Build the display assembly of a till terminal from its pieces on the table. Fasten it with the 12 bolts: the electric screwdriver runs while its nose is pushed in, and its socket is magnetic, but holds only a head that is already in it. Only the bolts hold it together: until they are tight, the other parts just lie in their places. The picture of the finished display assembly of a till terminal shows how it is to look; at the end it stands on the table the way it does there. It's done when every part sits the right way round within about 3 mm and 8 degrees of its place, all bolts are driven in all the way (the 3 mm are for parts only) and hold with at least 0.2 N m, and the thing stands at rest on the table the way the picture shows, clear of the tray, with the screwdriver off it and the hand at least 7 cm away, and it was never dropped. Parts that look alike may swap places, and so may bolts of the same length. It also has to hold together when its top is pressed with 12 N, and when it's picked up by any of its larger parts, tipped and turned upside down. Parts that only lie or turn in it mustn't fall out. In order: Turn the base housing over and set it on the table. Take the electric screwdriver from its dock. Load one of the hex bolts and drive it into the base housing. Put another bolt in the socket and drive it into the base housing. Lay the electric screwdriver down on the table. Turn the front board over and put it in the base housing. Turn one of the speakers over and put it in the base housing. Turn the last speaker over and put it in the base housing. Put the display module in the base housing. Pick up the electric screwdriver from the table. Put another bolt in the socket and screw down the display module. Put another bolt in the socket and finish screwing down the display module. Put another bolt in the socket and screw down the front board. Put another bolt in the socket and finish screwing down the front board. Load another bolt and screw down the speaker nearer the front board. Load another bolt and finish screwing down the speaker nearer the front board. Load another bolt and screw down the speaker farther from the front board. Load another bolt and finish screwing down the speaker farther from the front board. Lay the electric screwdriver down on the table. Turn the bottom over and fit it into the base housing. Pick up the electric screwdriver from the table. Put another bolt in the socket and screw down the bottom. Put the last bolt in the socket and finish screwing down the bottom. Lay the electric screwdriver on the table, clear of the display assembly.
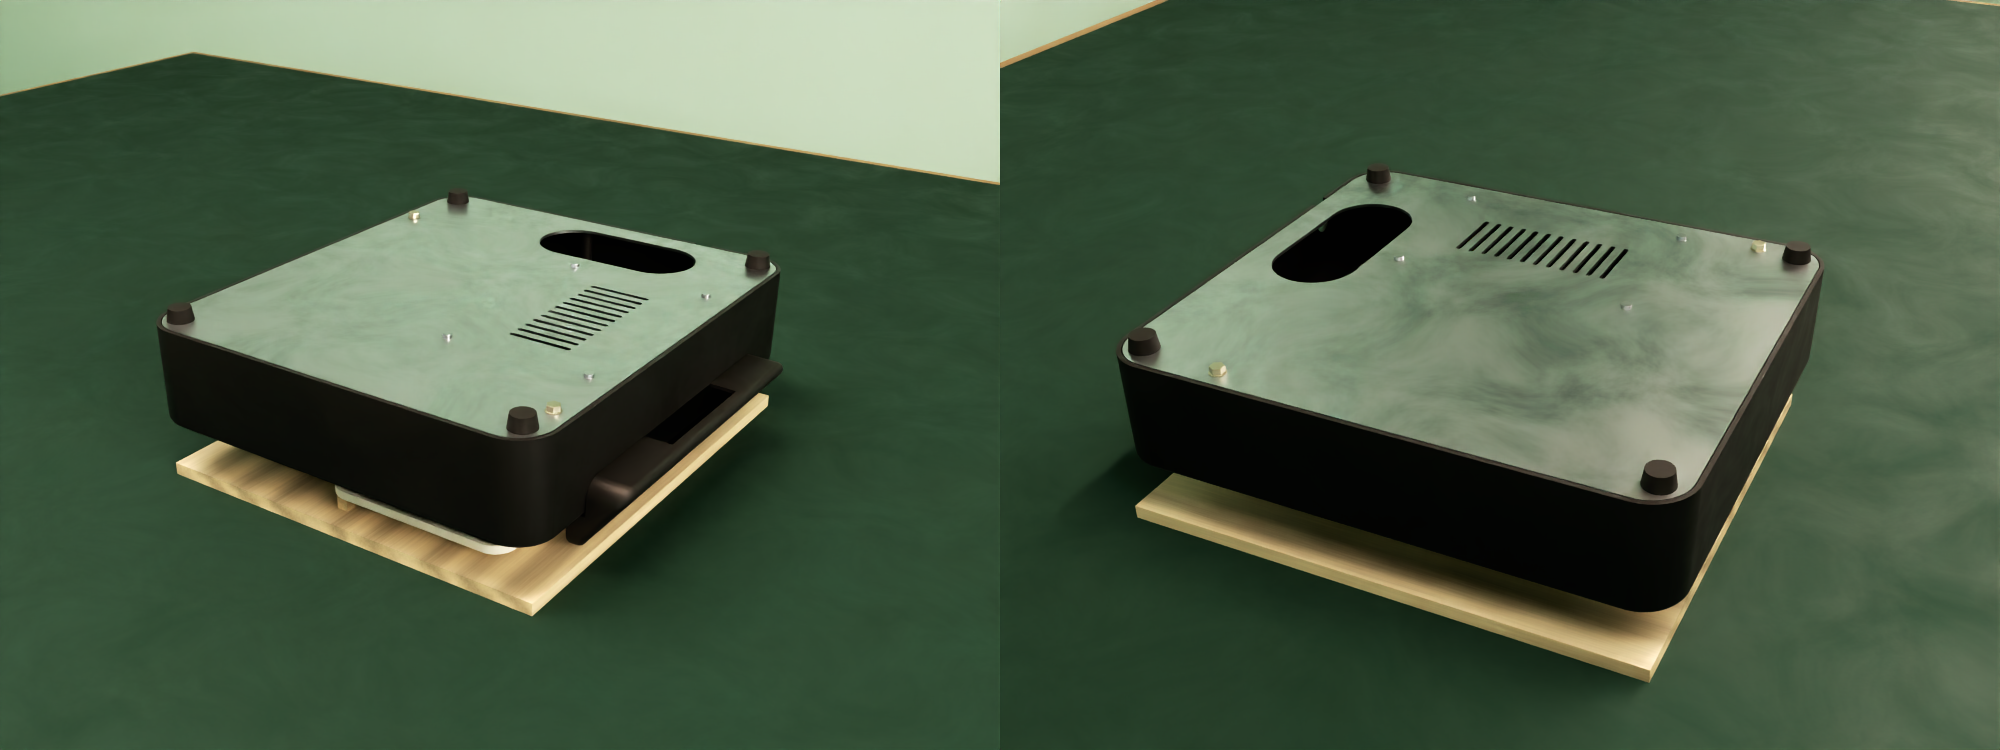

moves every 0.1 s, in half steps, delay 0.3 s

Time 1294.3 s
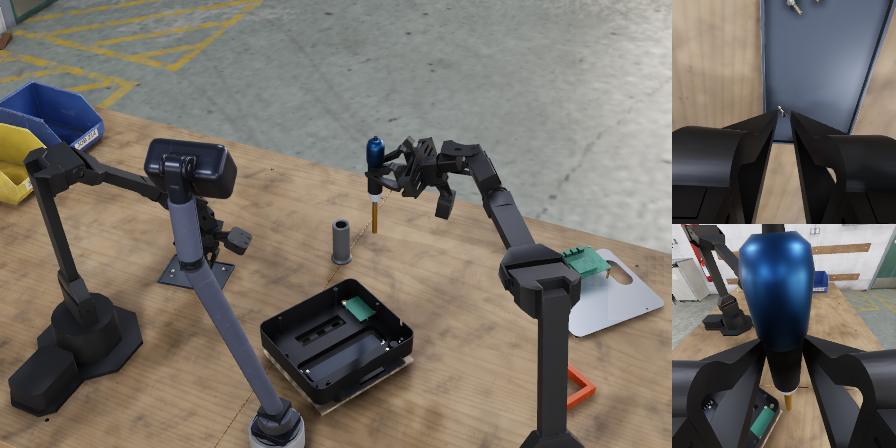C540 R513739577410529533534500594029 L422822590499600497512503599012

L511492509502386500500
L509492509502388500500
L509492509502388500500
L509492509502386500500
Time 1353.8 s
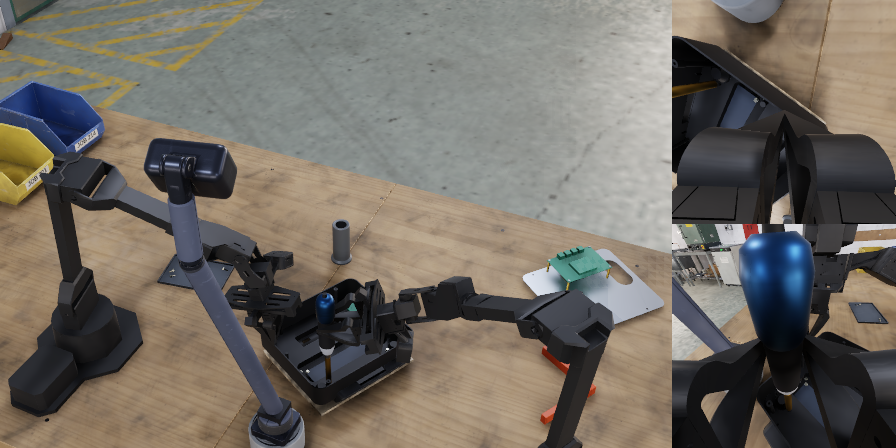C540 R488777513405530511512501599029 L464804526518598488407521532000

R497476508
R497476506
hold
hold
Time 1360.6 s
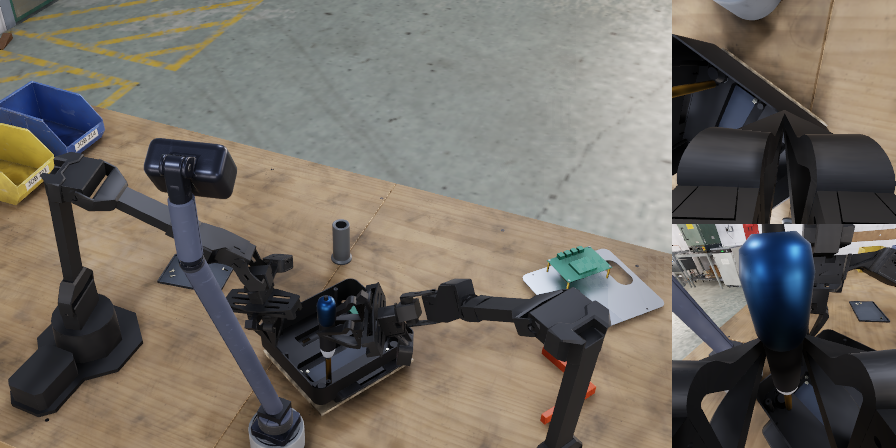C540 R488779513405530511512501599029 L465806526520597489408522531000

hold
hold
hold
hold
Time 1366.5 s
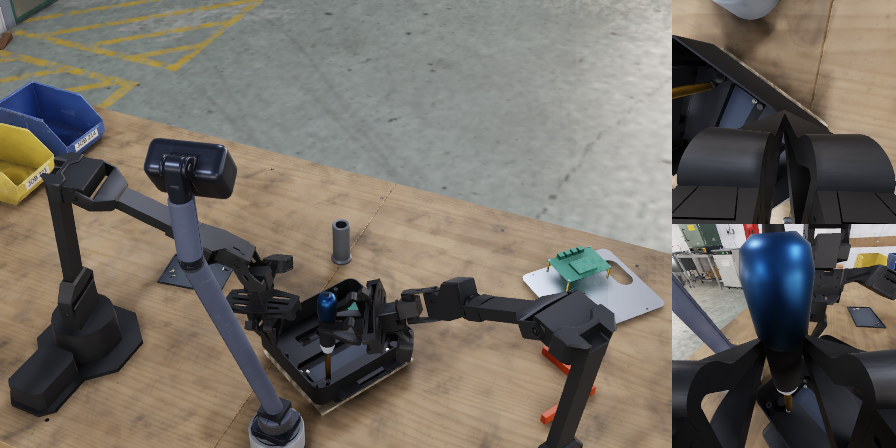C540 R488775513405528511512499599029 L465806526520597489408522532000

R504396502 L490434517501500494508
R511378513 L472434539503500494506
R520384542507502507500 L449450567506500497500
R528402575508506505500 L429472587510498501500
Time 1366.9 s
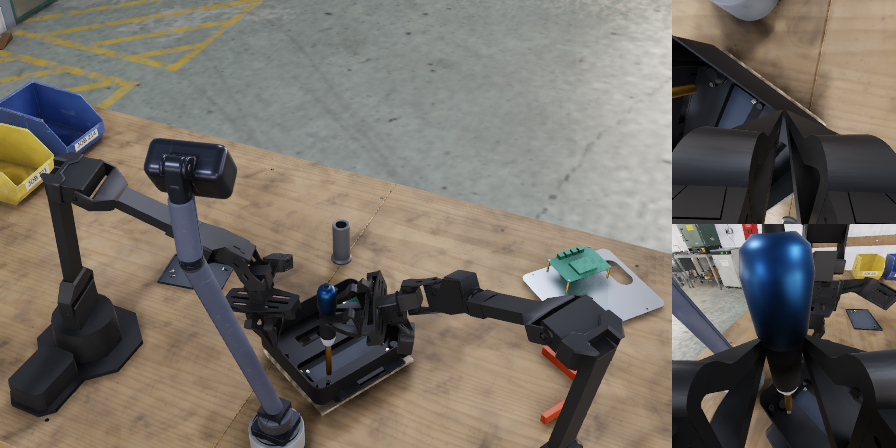C540 R489769513405529511512500599029 L464804527519598489408521532008

R536418600508510505500 L414486598510498503500
R541432615506512503500 L408492597510498505500
R543434615506512503500 L408496597510498505500
R543432613506512505500 L410500597509498507500
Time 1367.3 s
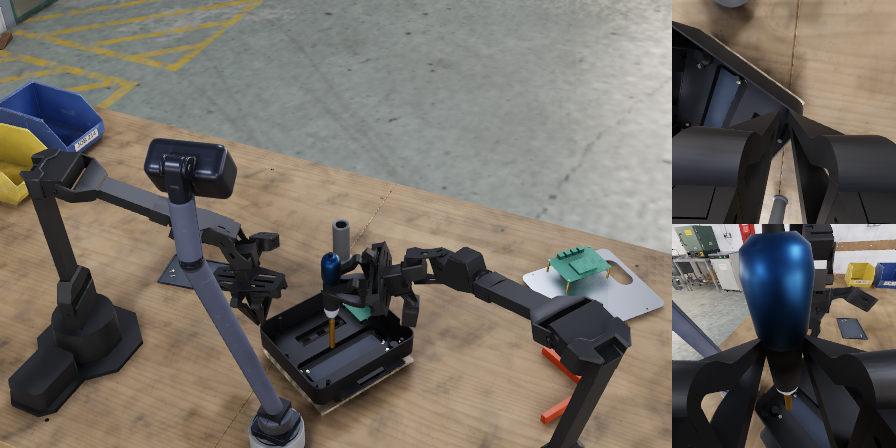C540 R491756520405528513513500599029 L456799537518598493408519533008

R541434609506512505500 L410508597507500507500
R540438605506512505500 L407514599505500507500
R536440598506510503500 L407518599503498506500
R535442594506510503500 L409522599503496506500
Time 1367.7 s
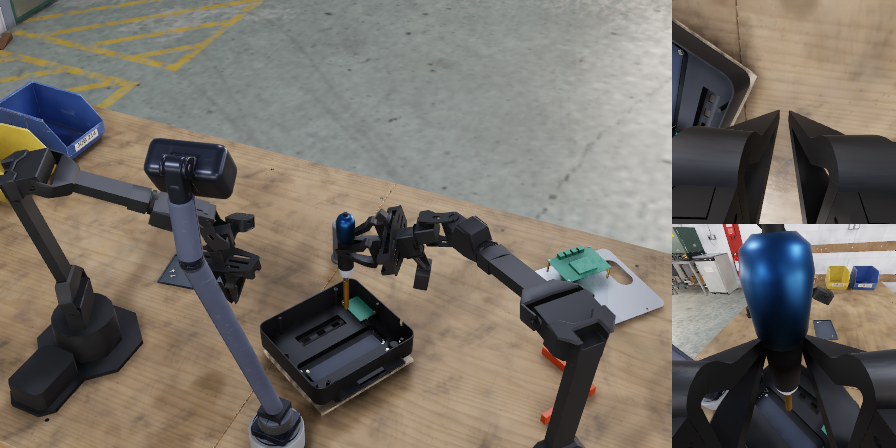C540 R498750538406528519520500598029 L442800553513599498407513533008

R531444588506508503500 L412526596501496506500
R530446581506508503500 L412530596501496506500
R529448573508508503500 L412536594499498506500
R528448565508508503500 L412540592497498506500
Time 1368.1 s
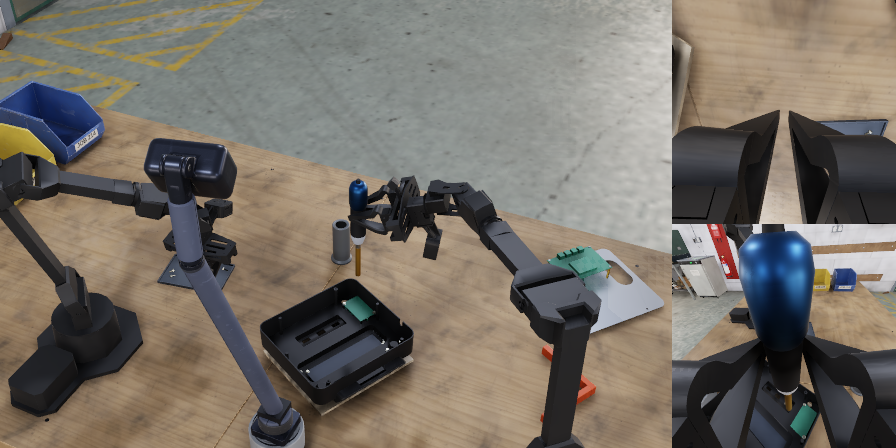C540 R504744554408529525526500596029 L427804569508600500406508534008

R526448557 L414546590497496506500
R525450553506506505500 L419548586495496506500
R521452548 L434548572498496504500
R520456544506506503500 L452546553498498504500
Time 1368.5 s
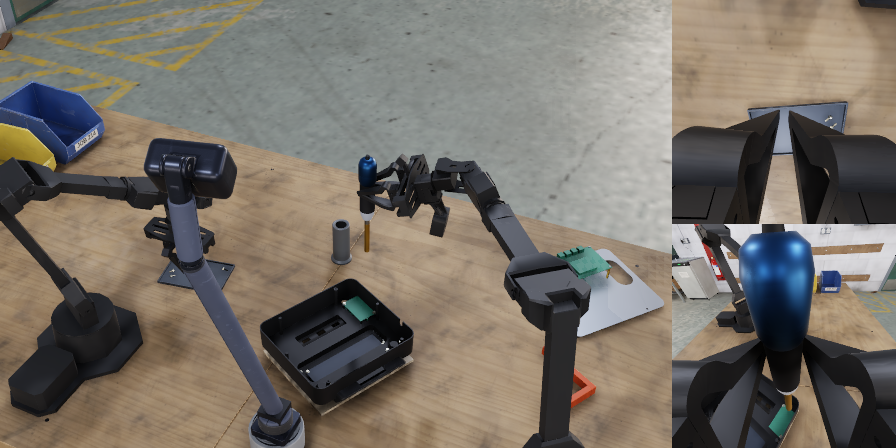C540 R509740566409529529531499595029 L413810585503600499406504535008

R515466534 L473542531
R510474521508504503500 L486536517
R505478511 L495524508
hold
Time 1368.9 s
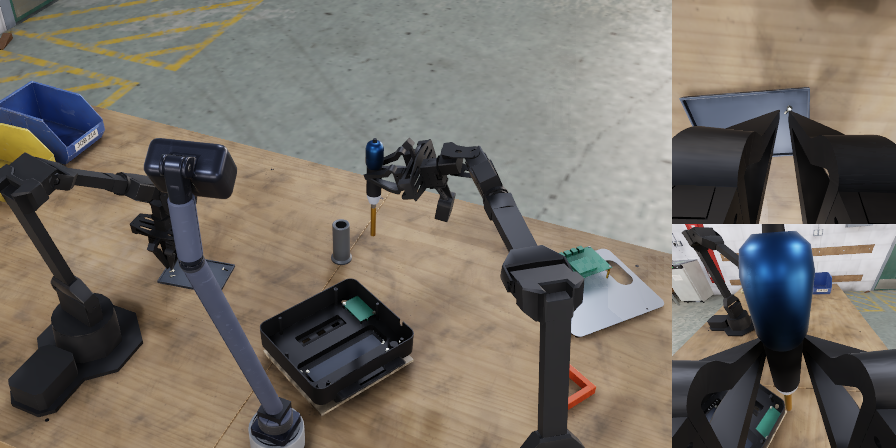C540 R512737574410529532533500594029 L403818596501600497406502533008

hold
hold
hold
hold
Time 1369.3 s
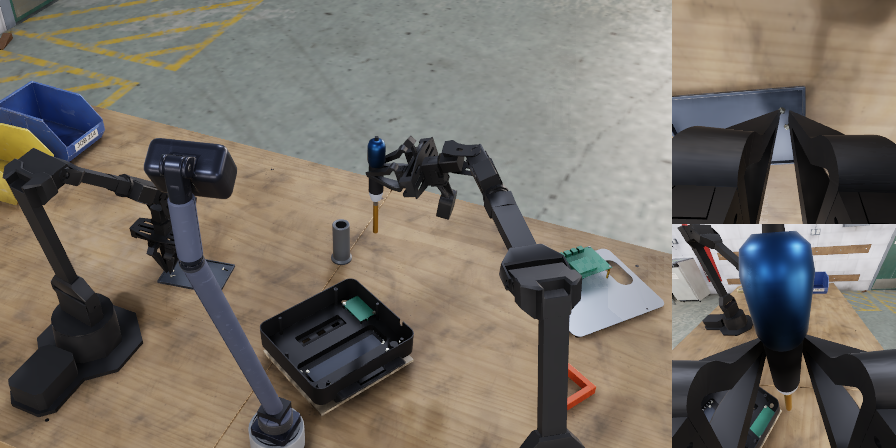C540 R513739576410529533534499594029 L402822597500600497406501533008

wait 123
L502498502502498500504
L504496504502490500500
L506496505502480498509
L509494507502466498500
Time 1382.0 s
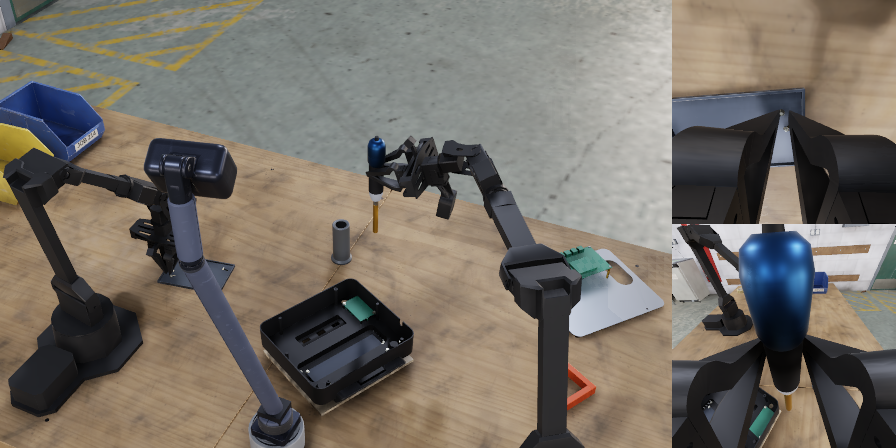C540 R513739577410529533534499594029 L401822597500600496406501533008

L511492509504450498500
L511492509504432498500
L513492509504422498500
L513492509504420500500
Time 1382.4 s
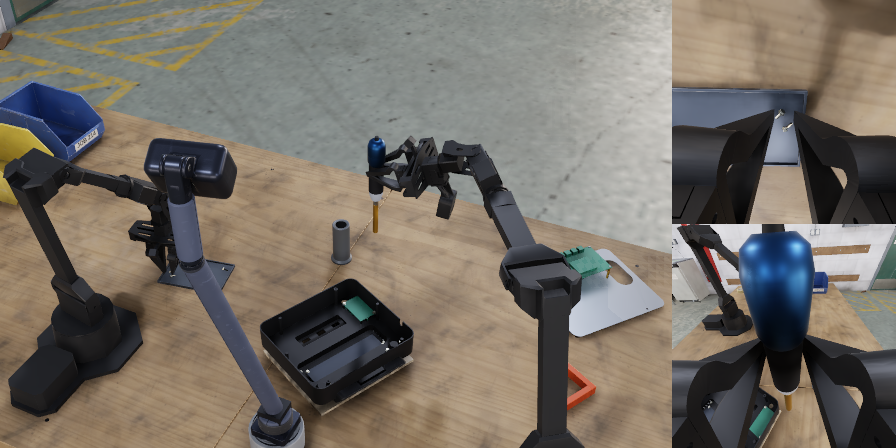C540 R513739577410529533534499594029 L401822597500600496402501520018

L511492507504426500500
L510498503502442500500
L504506500502458500500
L502512500500476500500
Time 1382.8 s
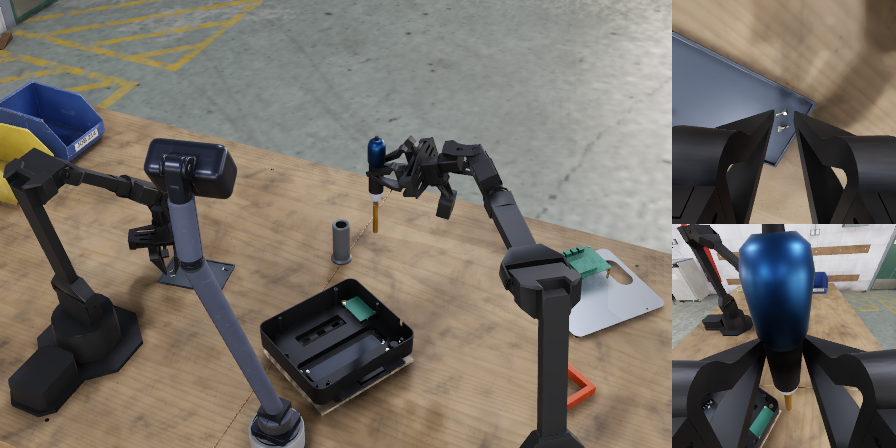C540 R513739577410529533534499594029 L402822596500600497403499474018

L500518500500488500500
L500520500
L500518500
hold
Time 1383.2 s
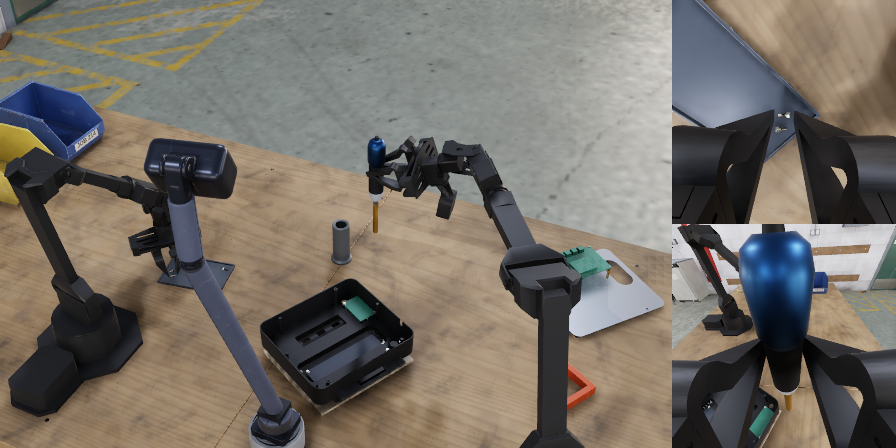C540 R513739577410529533534499594029 L403823596500600497412499452018

hold
hold
hold
hold
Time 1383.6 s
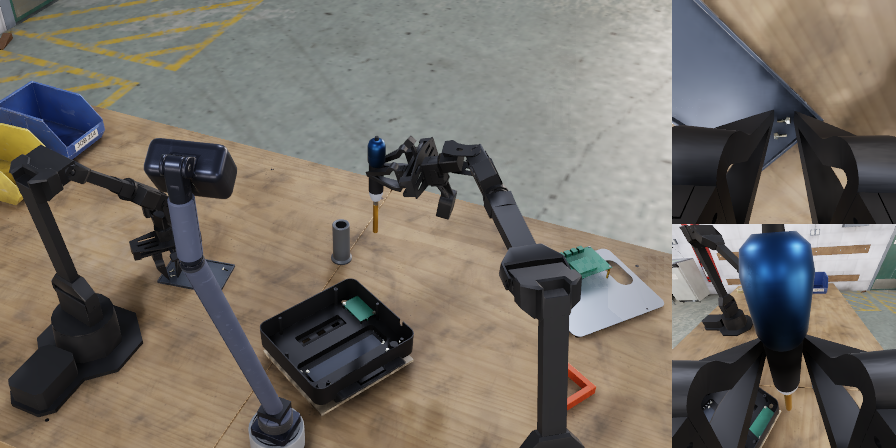C540 R513739577410529533534499594029 L403826596500600497412499452018

hold
L500502500500498500497
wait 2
L500502500500500500497
hold
L500502500500500500497
hold
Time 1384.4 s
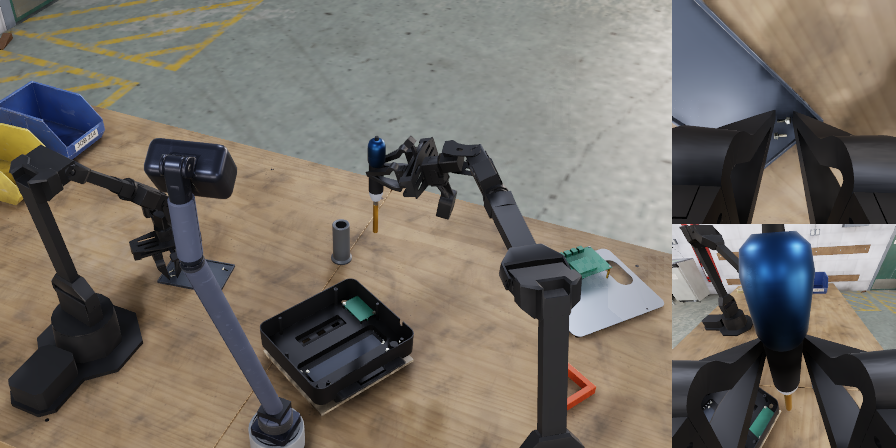C540 R513739577410529533534499594029 L403826596500600497412499452016

L500502500500500500497
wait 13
L506500499
L516496500
L522494498502500498500
L526494497
L526494497
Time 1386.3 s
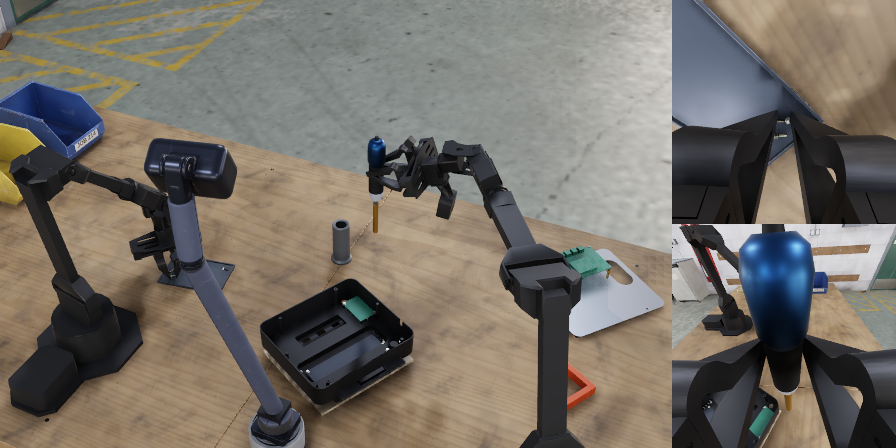C540 R513739577410529533534499594029 L403826596500600497412499452012

L520494502502502498500
L514494505502500498506
L511494507
hold
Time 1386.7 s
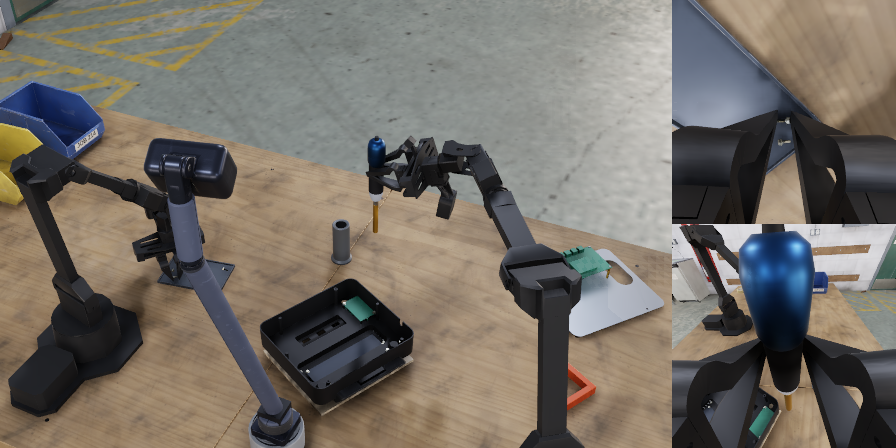C540 R513739577410529533534499594029 L405826595500600497413498452012

hold
L513486507
L515470510505502494500
L515462510505510494497
L513464511507522495500
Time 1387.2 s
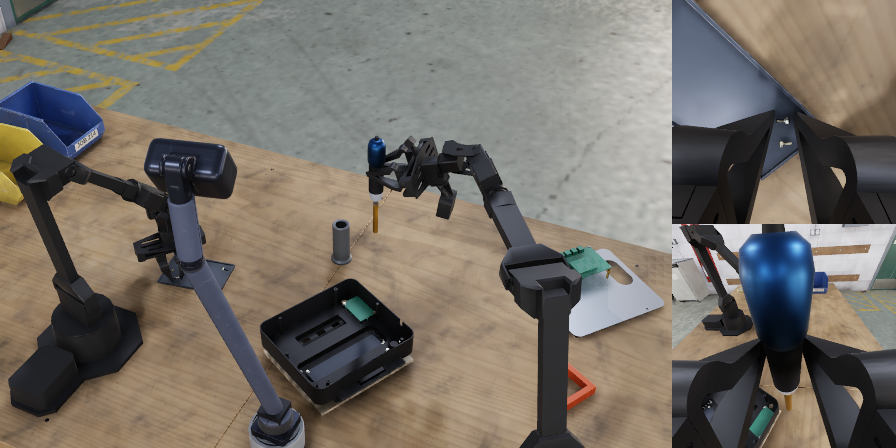C540 R513739577410529533534499594029 L405826595499600497413498451017

L511472511507540495497
L511480511507556495497
L511484511505572494500
L509490511503586494500
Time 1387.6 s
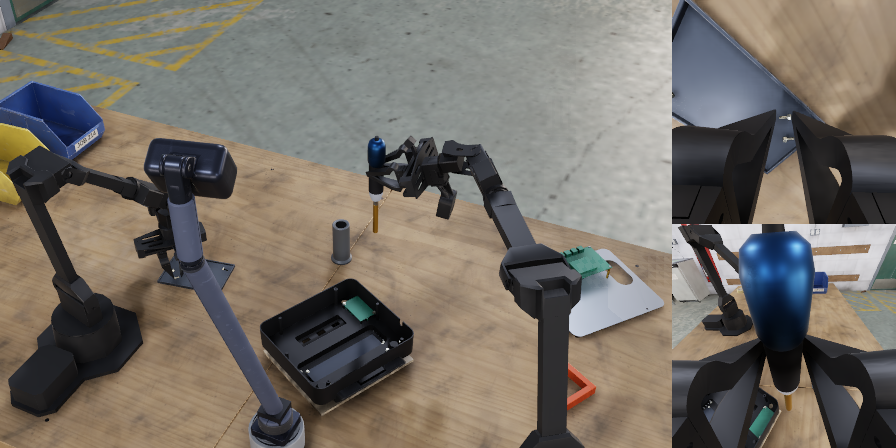C540 R513739577410529533534499594029 L406823595500600497410498456015

L509492511502598496500
L509494511502602496500
L509494511502598496500
L509492511502590496503
